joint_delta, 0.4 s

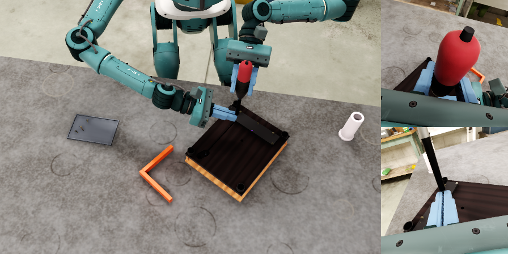R joints 78 33 -90 87 -33 21 -71, 556 46 892, 25 93 -25, 97 -26 0, 1. L joints 95 35 -78 110 -133 70 62, 573 53 1036, 82 -27 -50, -31 -95 1, 34. Torso joints 268. Base. Camera 1181 -144 1830, -54 6 -84, 10 100 0

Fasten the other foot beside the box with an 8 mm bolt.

R439499566495512507445499 L494501497502494498502476 B500500500
